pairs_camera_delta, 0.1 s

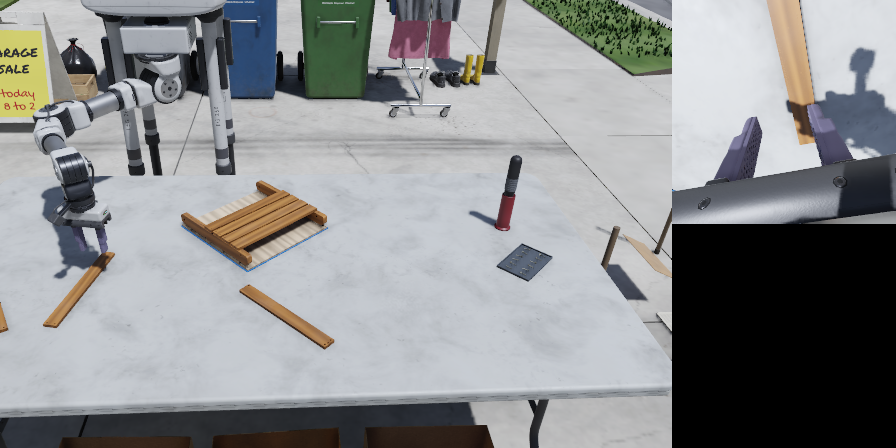R -618 57 1493, 0 84 55, -99 -8 12, 46. Base. Camera 1727, 2 -84 -54

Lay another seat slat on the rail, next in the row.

position x=-16 y=+39 z=-17 rotation rx=-0.4 ry=-0.5 rz=+1.0 | base forward=+0 left=+0 turn_left=+0.0
